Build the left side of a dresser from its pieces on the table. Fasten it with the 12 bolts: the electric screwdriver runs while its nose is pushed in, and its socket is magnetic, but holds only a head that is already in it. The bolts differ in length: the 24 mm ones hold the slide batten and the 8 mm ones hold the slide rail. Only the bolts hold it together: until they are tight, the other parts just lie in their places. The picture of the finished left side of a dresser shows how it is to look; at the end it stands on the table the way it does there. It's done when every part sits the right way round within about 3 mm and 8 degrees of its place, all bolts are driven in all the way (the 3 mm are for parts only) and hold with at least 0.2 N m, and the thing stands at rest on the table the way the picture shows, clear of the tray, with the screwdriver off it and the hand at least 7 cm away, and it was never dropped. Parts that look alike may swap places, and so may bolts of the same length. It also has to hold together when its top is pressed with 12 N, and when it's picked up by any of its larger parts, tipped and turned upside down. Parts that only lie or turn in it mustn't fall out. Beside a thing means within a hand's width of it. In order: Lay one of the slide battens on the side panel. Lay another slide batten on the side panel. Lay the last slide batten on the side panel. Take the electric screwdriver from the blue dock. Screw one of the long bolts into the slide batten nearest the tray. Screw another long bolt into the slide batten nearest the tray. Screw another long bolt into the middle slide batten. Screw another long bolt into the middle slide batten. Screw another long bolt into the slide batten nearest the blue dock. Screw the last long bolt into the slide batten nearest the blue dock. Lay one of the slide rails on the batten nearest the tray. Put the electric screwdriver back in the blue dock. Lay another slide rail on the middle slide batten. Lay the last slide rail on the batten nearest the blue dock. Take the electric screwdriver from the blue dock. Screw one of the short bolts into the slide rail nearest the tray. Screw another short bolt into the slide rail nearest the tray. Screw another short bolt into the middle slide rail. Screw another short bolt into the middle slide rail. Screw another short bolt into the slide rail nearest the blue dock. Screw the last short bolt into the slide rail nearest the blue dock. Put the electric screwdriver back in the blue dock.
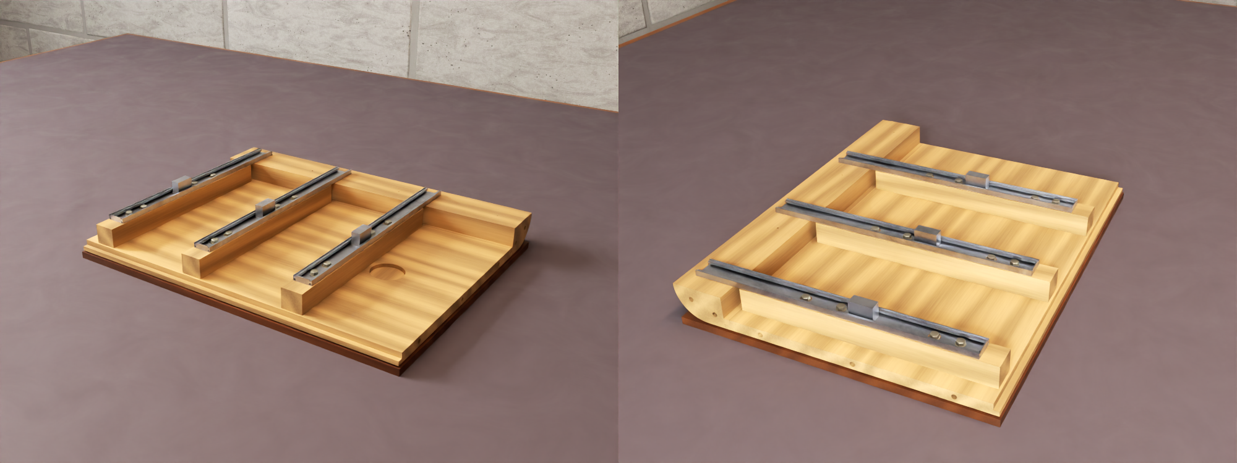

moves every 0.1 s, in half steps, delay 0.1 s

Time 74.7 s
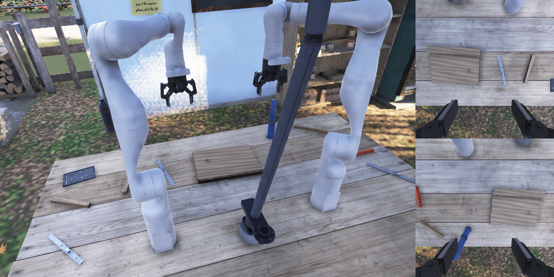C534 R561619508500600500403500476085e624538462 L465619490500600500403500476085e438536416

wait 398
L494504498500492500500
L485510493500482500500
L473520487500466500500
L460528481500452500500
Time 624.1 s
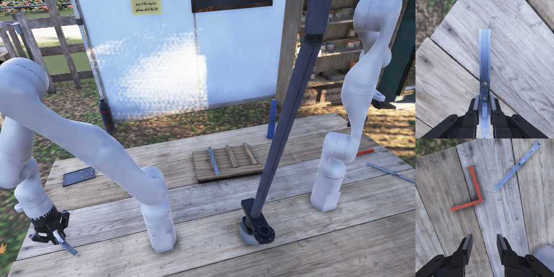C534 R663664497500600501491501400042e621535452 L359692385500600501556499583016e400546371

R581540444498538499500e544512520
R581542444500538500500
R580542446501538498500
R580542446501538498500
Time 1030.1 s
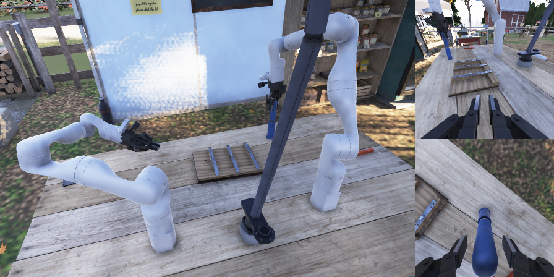C534 R580658555501600500564499577060e615550490 L432670487593536490489500401014e347625419

R500420500
R504416501
R517424505
R535440509
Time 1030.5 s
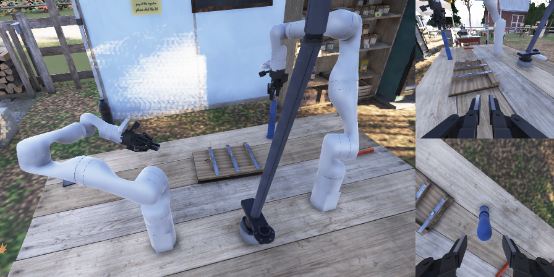C534 R580641555501600501564499577060e615547485 L432670487593536490489500401014e347625419

R557468514
R566492517
R552506514
R529506507
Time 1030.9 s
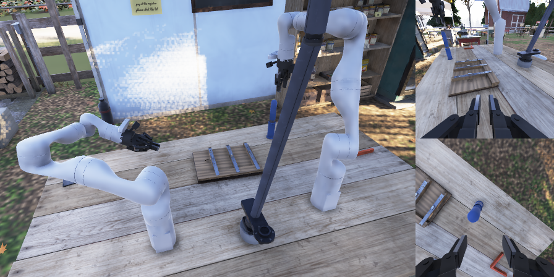C534 R592635558501600500564499577060e619548485 L432670487593536490489500401014e347625419

hold
R506502502
R500502500
hold
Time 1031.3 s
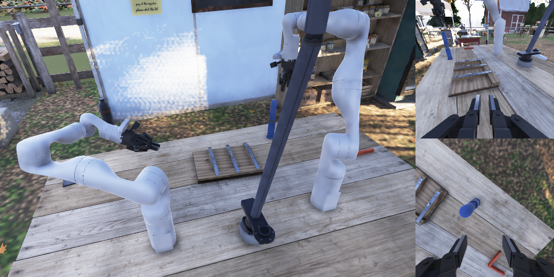C534 R594636559501600500564500577060e620548485 L432670487593536490489500401014e347625419

hold
hold
hold
hold
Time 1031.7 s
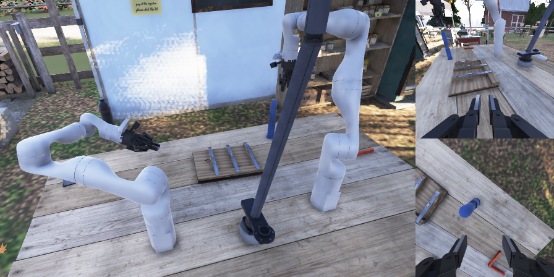C534 R594636559501600500564500577060e619548485 L432670487593536490489500401014e347625419

hold
hold
hold
hold
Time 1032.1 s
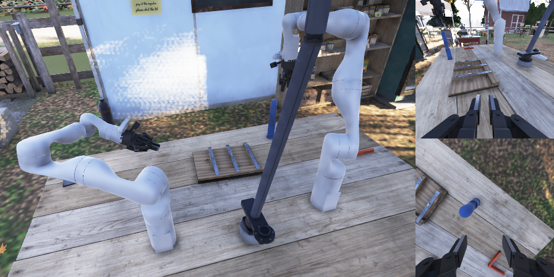C534 R594636559501600500564500577060e619548485 L432670487593536490489500401014e347625419

done
